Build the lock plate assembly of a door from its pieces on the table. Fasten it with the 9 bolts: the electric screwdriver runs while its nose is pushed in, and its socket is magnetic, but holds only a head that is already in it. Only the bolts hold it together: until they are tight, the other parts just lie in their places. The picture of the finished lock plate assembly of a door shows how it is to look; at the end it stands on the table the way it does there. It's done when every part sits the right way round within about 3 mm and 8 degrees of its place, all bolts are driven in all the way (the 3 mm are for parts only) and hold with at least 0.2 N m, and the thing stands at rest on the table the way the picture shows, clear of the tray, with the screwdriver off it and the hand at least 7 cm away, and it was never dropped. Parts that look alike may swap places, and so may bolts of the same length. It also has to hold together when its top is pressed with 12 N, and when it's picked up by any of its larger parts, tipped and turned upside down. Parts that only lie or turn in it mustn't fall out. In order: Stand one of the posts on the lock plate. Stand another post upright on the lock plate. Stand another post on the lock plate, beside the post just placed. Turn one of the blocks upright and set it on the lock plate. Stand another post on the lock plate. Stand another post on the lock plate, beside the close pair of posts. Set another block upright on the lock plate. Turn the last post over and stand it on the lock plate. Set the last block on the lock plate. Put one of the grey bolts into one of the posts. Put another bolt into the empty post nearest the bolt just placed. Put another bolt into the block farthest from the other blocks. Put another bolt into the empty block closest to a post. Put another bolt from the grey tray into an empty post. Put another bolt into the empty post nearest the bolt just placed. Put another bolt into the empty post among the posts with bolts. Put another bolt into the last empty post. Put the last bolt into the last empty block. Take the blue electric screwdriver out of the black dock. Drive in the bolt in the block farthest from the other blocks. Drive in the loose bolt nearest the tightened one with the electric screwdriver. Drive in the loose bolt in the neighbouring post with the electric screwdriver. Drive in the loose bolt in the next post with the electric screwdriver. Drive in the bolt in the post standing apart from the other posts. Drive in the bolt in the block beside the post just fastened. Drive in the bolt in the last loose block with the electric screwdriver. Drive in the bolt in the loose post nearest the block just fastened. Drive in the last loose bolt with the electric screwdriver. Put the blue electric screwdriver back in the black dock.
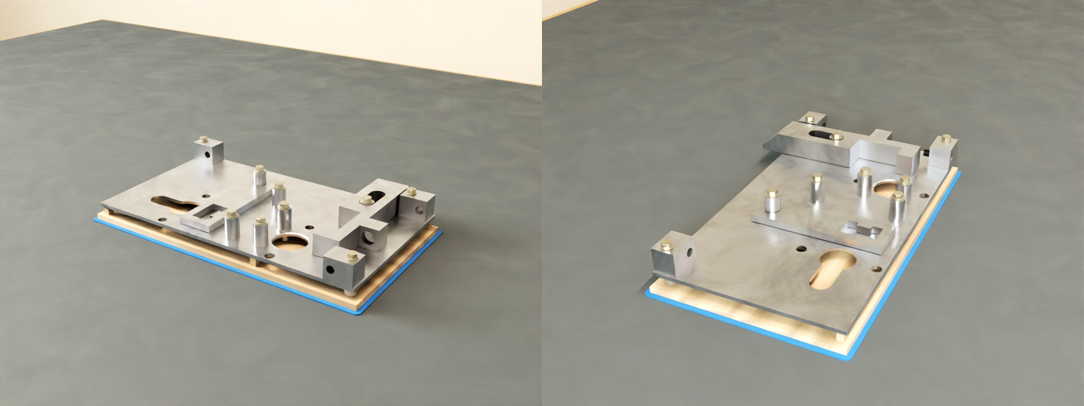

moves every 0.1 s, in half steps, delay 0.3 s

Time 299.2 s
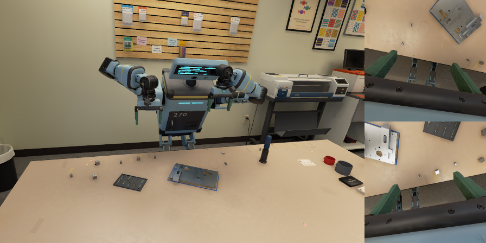C522 R463615512500600500404500474110e401554557 L558598535500600500404500473110e620578565

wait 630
L503498501500500500460
L507490502500500500460
L517486506502500499460e515482518
L537488514503498501460e533472537
L559494521505496502460e553470555
L576504527508494504464e562472569
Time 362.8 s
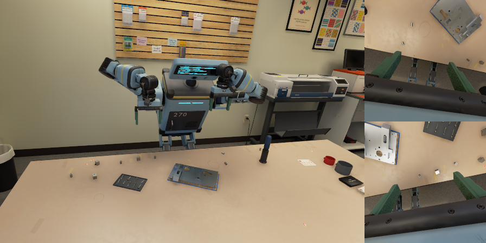C522 R463615512500600500404500474110e401554557 L559596536500600500404500473087e620578565

L586512530510492503500e566476578
L590522530510492503500e564500572
L592524529510494503500
L592528529511494502500e553520566
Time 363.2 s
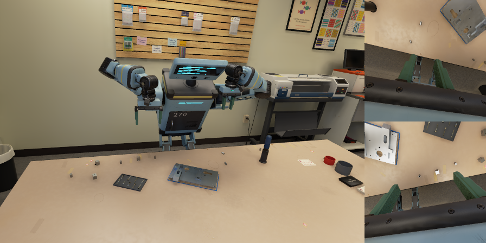C522 R463615512500600500404500474110e401554557 L572596540498600504405500470030e630571576

L589530533512492504500
L589530537510492505500e547528568
L589534539510494503500
L589540537510494503500
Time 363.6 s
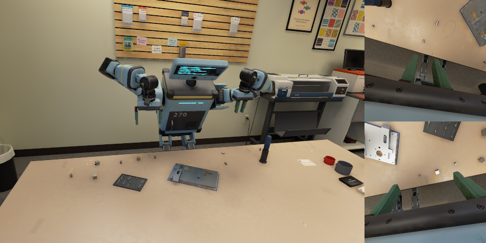C522 R463615512500600500404500474110e401554557 L592602547496599512406500465030e643574591

L584546537510494503500
L582546537510494503500
L579548539510494503500
L579552539508492504500e518528564
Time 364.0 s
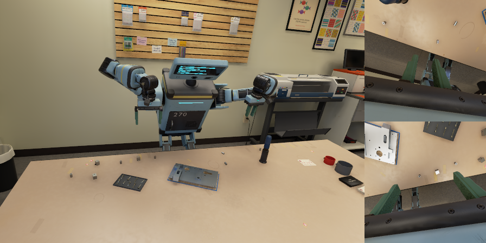C522 R463615512500600500404500474110e401554557 L611610555492598519408500460030e652581605

L575556540508494504500
L568556539507494502500
L562562539507494502500
L560568535507496502500
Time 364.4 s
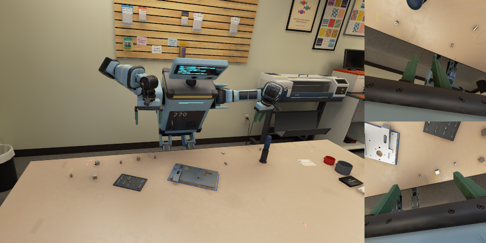C522 R463614512500600500404500474110e401553557 L629621564488596524410500456030e657590619

L558574534505496502500
L551578534505496502500
L545580534505496502500
L536580533
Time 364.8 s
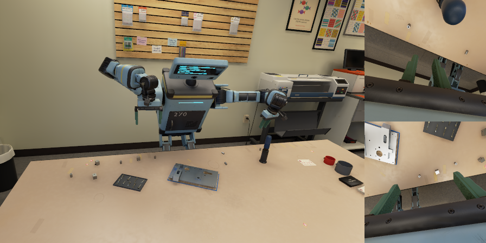C522 R463615512500600500404500474110e401553557 L642635572485595529412500453030e659596630

L528584534503498501500
L521588533503498501500
L516586530
L507576525
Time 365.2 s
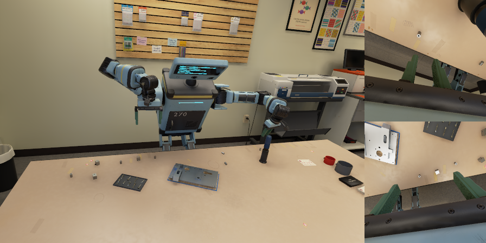C522 R463615512500600500404500474110e401553557 L651652579482593532413500450030e659601638

L499564520
L496548512
L498534507
L499516503
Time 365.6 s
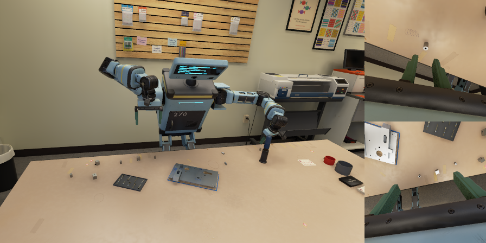C522 R463615512500600500404500474110e401553557 L654670585482593533413500450030e659604643

hold
hold
hold
hold
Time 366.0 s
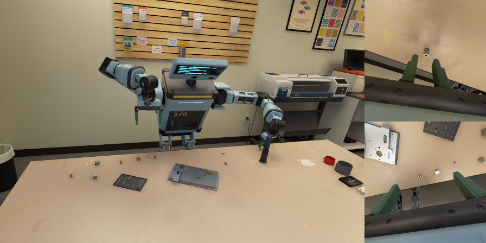C522 R463615512500600500404500474110e401553557 L653676587482593532413500450030e659605643

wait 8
L500500500500500500494
L499504498
L497508499
L498512501
L500516500
L502516499
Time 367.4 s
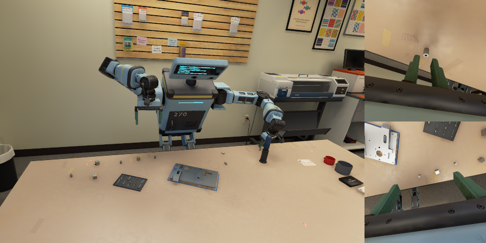C522 R463615512500600500404500474110e401553557 L653676587482593532413500450024e659605643

L502514499
L502510499
L502508499
hold
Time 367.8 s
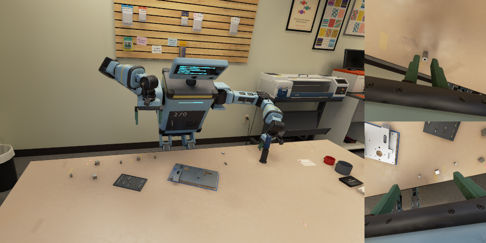C522 R463615512500600500404500474110e401553557 L653679587482593532413500450024e659605642

L500504500
L500502500500500500483
hold
hold
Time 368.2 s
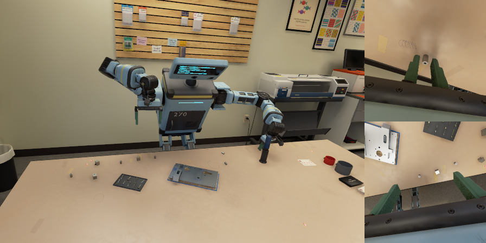C522 R463615512500600500404500474110e401553557 L653681587482593532413500450024e659605641

hold
hold
hold
hold
